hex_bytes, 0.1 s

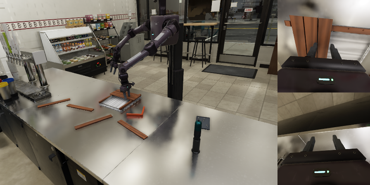R -356 637 2011, -34 94 -5, 65 19 -74, 60. L -147 699 1447, 6 99 9, -57 11 -82, 44. Base. Camera 751, -2 42 91, 100 6 0

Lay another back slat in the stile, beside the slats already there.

8008008008008008007567FC7F87E2800800800914800800800
